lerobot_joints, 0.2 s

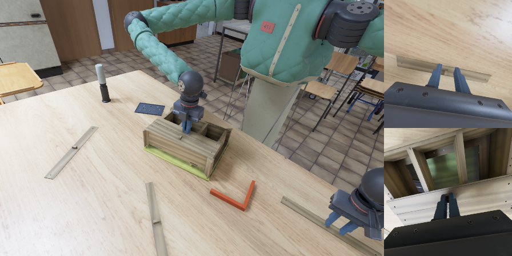R joints 75 35 -95 115 -108 83 -115, 635 -33 114, 0 0 -100, -28 96 0, 7. L joints 65 84 -92 117 74 -67 -137, 550 542 61, 0 0 -100, 12 -99 0, 30. Torso joints 732. Base. Camera 1088 380 621, -59 -50 -63, -70 71 9
{"right_j1.pos": 75.0, "right_j2.pos": 34.8, "right_j3.pos": -94.9, "right_j4.pos": 114.9, "right_j5.pos": -107.7, "right_j6.pos": 82.7, "right_j7.pos": -114.7, "right_grip.pos": 6, "left_j1.pos": 64.7, "left_j2.pos": 84.2, "left_j3.pos": -92.4, "left_j4.pos": 116.8, "left_j5.pos": 74.2, "left_j6.pos": -66.6, "left_j7.pos": -137.4, "left_grip.pos": 27, "t1.pos": 731.8, "forward.pos": 0.0, "left.pos": 0.0, "turn_left.pos": 0.0}

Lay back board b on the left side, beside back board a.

{"right_j1.pos": 75.0, "right_j2.pos": 34.7, "right_j3.pos": -94.9, "right_j4.pos": 114.6, "right_j5.pos": -107.5, "right_j6.pos": 82.6, "right_j7.pos": -115.4, "right_grip.pos": 0, "left_j1.pos": 64.7, "left_j2.pos": 84.1, "left_j3.pos": -92.4, "left_j4.pos": 116.8, "left_j5.pos": 74.3, "left_j6.pos": -66.6, "left_j7.pos": -137.4, "left_grip.pos": 27, "t1.pos": 731.8, "forward.pos": 0.0, "left.pos": 0.0, "turn_left.pos": 0.0}
